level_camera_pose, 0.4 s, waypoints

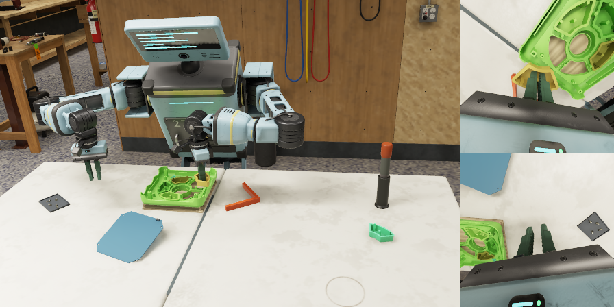R -516 711 1396, 1 100 0, -99 1 -10, 16. L -149 753 1423, 0 100 1, -25 -1 97, 5. Base. Camera 868, -3 42 91, 100 7 0
R371678599501600500401501490016 L463688606500600501475499597005 B500500500

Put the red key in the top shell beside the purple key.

L454694629499600501461499592000
